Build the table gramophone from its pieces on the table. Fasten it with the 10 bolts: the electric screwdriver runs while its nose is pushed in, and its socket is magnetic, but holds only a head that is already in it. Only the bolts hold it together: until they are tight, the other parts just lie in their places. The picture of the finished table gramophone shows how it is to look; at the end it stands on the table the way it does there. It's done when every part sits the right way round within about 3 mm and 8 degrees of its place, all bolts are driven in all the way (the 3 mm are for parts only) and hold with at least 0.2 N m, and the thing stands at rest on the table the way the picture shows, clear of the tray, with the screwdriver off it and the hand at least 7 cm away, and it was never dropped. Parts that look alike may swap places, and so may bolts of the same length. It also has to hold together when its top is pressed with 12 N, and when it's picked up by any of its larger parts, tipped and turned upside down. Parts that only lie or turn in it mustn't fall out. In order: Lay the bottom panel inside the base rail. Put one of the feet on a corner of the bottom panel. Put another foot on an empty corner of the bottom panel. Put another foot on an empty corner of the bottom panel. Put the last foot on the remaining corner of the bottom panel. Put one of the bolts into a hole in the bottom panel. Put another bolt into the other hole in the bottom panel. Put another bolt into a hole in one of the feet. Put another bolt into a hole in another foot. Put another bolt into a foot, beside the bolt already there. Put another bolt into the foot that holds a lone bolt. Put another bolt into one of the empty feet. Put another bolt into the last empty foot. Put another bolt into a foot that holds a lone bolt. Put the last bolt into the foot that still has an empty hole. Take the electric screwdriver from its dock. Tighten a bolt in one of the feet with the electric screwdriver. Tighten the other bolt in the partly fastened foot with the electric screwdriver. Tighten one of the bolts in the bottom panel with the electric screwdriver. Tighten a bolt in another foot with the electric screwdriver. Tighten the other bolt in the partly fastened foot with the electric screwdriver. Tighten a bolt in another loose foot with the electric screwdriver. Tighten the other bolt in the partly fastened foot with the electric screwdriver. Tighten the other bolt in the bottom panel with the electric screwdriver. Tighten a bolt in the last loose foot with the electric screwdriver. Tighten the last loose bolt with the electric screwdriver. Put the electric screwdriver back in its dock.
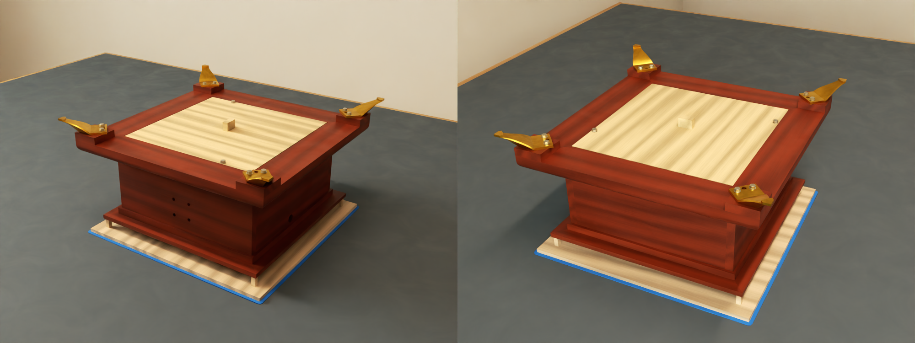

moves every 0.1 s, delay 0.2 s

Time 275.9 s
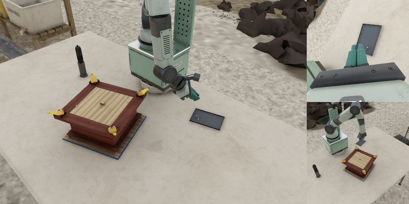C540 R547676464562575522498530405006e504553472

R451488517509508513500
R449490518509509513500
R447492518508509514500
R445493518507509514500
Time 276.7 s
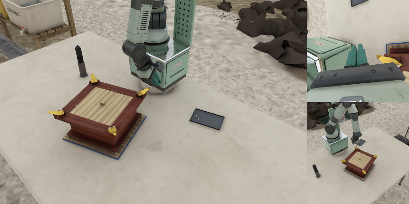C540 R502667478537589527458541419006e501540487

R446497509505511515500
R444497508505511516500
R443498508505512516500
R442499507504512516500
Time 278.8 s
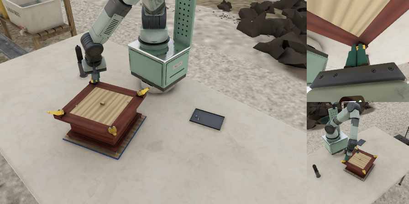C540 R435668484487594532407499463006e497553472

R501504501
R500503501
R500503500
R500503500
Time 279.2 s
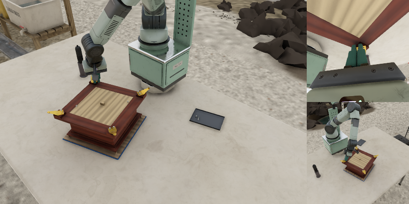C540 R435670485487594533407499463006e497554472

R500503499
R500504499
hold
hold
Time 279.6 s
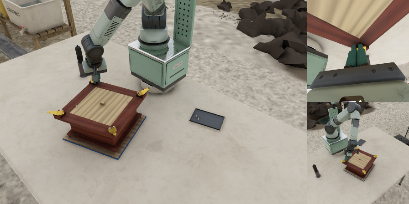C540 R435670485487593533407500464006e497555471

hold
hold
hold
R500503499
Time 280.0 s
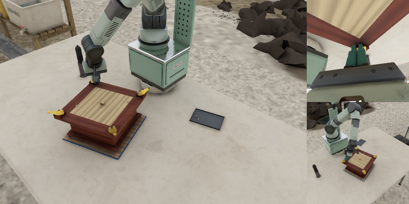C540 R435670485487593534407500464006e497555471

R500500499
R500499499
hold
R500500501
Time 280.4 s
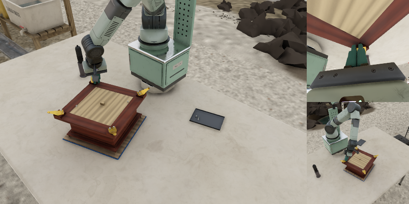C540 R435670484487594533407499463006e497554472

R499501501
hold
hold
R500501499
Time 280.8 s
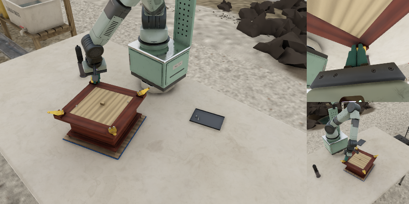C540 R435670485487594533407500463006e496554472

R500501498
R501501498
hold
R502500501
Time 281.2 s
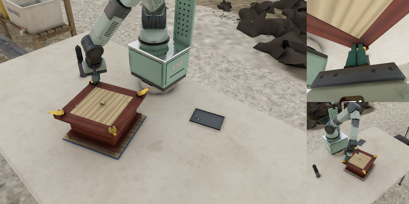C540 R435671484487594533407500463006e496554471

hold
R501500502
R500501502
R500501501
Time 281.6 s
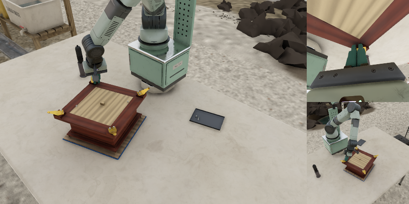C540 R435671485486594532407499463006e497554472

R500501500
R500501500
R500502500
R500502500
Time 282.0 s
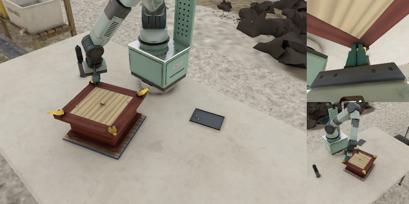C540 R435671485487594532407499463006e496554471

hold
hold
hold
hold
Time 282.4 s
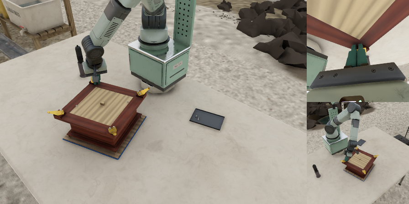C540 R435671485487594532407499463006e496555471

hold
hold
hold
hold
hold
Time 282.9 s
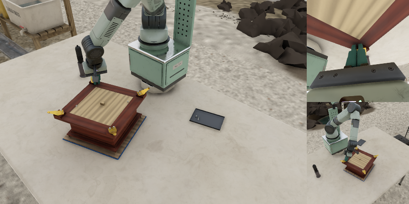C540 R435671485487594532407499463006e496555471

hold
hold
hold
hold
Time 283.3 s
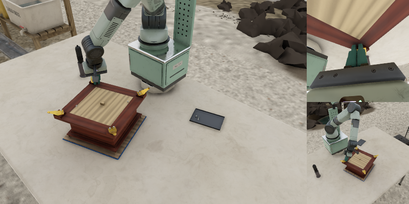C540 R435671485487594532407499463006e496555471

hold
hold
hold
hold
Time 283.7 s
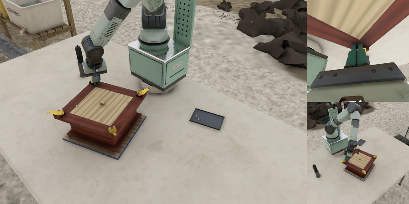C540 R435671485487594532407499463006e496555471

hold
hold
hold
hold
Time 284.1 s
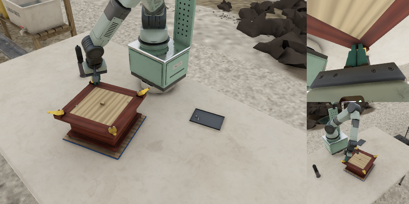C540 R435671485487594532407499463006e496555471

hold
hold
hold
hold
hold
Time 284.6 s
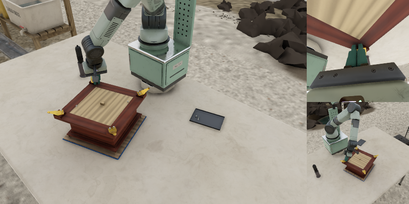C540 R435671485487594532407499463006e496555471

hold
hold
hold
hold
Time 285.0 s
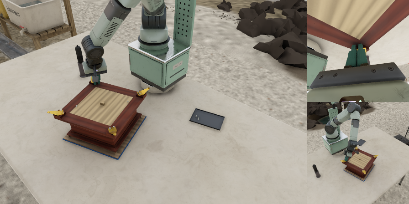C540 R435671485487594532407499463006e496555471

hold
hold
hold
hold
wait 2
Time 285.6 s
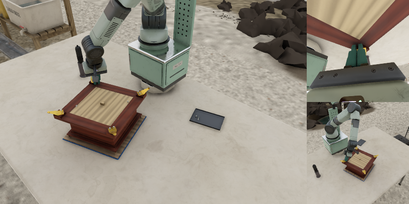C540 R435671485487594532407499463006e496555471

hold
hold
hold
hold
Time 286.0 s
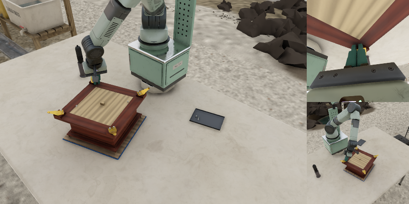C540 R435671485487594532407499463006e496555471

hold
hold
hold
hold
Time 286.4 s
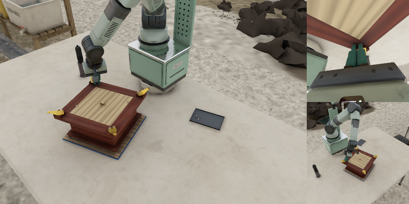C540 R435671485487594532407499463006e496555471

hold
hold
hold
hold
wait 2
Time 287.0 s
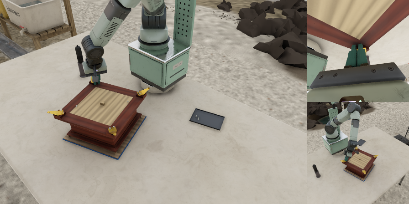C540 R435671485487594532407499463006e496555471

hold
hold
hold
hold
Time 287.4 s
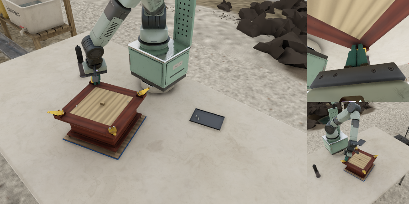C540 R435671485487594532407499463006e496555471

hold
R500500500500500500515
R500500500500500500505
hold
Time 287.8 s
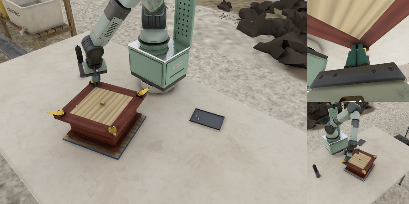C540 R435671485487594532407499463006e496555471

hold
hold
R500499500
R500497500
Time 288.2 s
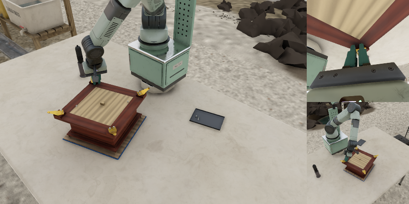C540 R435671485487594532407499463011e496555471

R500494500
R501491500500500499519
R512488503502492495500
R527488506504483491500
